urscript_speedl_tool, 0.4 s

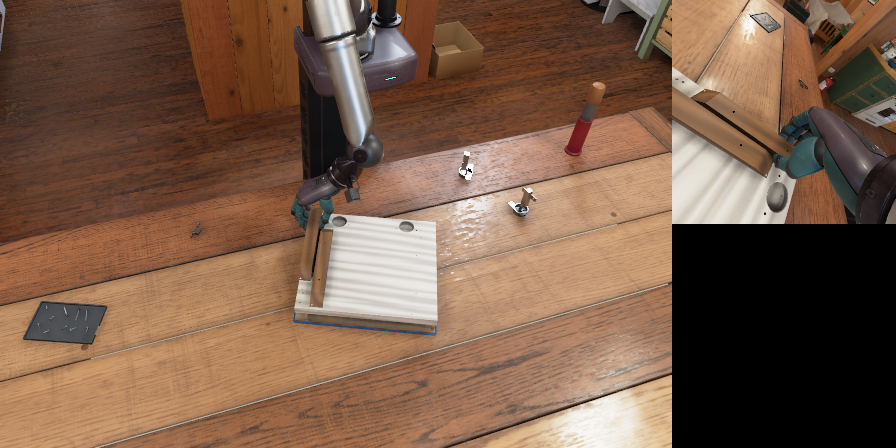R -40 1020 936, 0 100 -5, -100 0 2, 19, tips 15 32 124, 21 66 126, 4 65 125, -13 65 121, -27 63 109. Base. Camera 1087, 1 74 68, 100 -1 0

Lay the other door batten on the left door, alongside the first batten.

speedl(in_tool([-0.001, -0.002, 0.001, 0.00, 0.00, 0.00]), a=5)
rq_move(168)
set_thumb([-0.005, -0.071, 0.016])
set_index([0.000, 0.048, 0.006])
set_middle([0.001, 0.039, 0.006])
set_ring([-0.001, 0.027, 0.002])
set_little([-0.001, 0.027, 0.000])
set_base([0.000, 0.000, 0.000])
